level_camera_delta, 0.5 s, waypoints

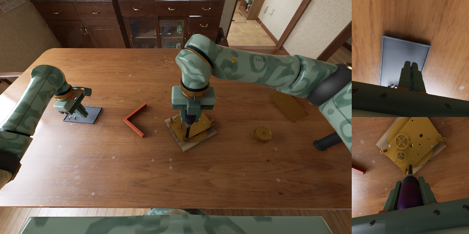R 46 370 253, 0 100 -1, 100 0 -2, 33. L -420 503 367, 0 100 0, -12 0 -99, 3. Base. Head 0 55. Camera 533, 0 82 57, 100 0 0

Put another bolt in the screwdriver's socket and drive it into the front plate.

R500499500500500500467 L500495499500500500497 B500500500
